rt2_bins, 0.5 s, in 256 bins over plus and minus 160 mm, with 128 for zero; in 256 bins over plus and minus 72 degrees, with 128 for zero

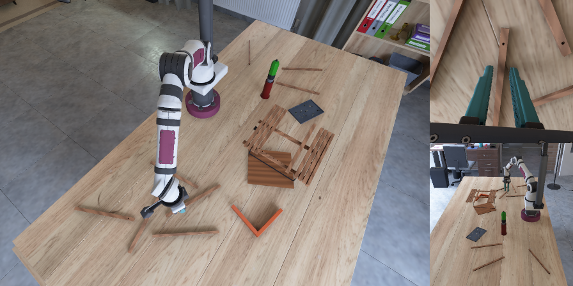R 231 -443 25, 0 1 -100, -90 43 0, 24. Camera 410 -489 725, -28 41 -87, 82 57 0

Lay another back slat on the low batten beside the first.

0 128 128 122 128 128 128 178
